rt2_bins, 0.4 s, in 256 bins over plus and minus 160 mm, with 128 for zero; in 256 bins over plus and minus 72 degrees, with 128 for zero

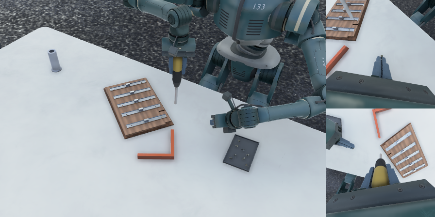R 449 -91 1005, 0 0 -100, 53 -85 0, 33. L 437 73 818, -29 -63 -72, -77 60 -21, 2. Base. Camera 1266 364 1692, -62 -39 -68, -54 84 1

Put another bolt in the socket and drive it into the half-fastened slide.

0 108 153 139 128 129 126 254 125 71 134 101 166 136 255 128 128 128
